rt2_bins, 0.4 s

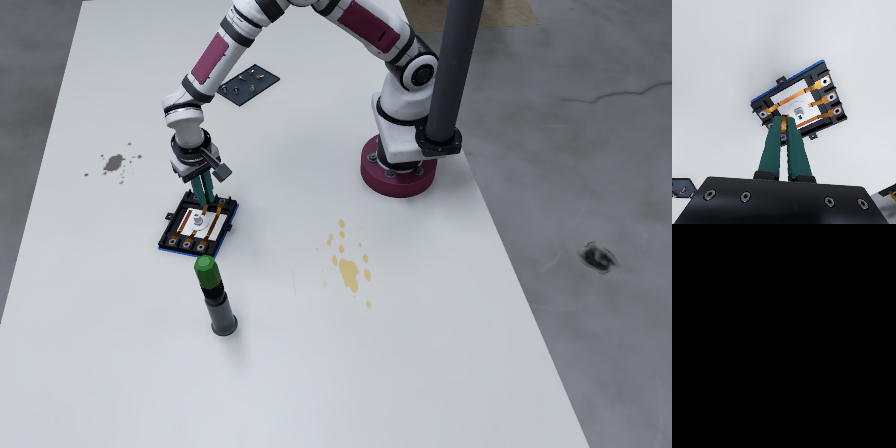R 422 86 833, 3 -9 -100, 84 55 -3, 7. Camera 275 837 1661, -10 -61 -78, -99 15 1

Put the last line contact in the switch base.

0 145 115 124 130 119 30 255
